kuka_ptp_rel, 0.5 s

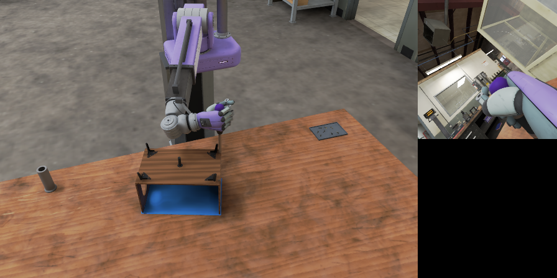R joints 23 76 133 103 -98 -21, 635 -13 352, -32 94 11, 92 29 27, 0, tips 36 65 102, 19 31 74, 6 29 74, -8 26 69, -20 27 70. Torso joints 695. Base. Camera 1567 -364 1031, -74 20 -64, 29 96 -3

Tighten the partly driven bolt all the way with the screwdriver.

PTP_REL {A1 0.04, A2 -0.17, A3 0.3, A4 0.13, A5 -0.12, A6 -0.20}
